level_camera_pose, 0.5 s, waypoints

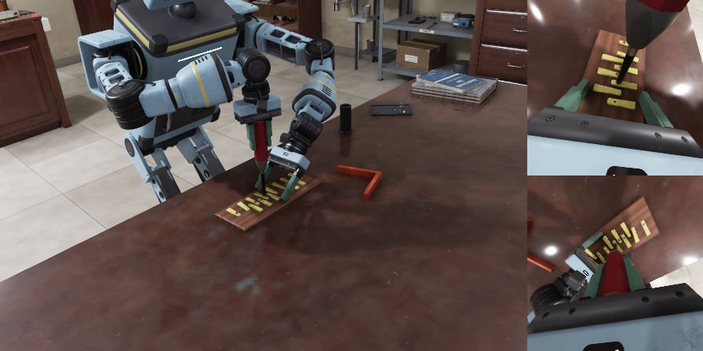R -54 546 1171, -1 100 0, -92 -1 -40, 33. L -36 704 1191, -54 64 -54, -71 0 70, 90. Base. Camera 731, -4 48 88, 100 8 0
R486637543499600500408499460033 L491676548446564446429500570090 B500500500

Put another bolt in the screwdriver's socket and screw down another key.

R492627547499600500408499460000 L497669554446567449432500573085
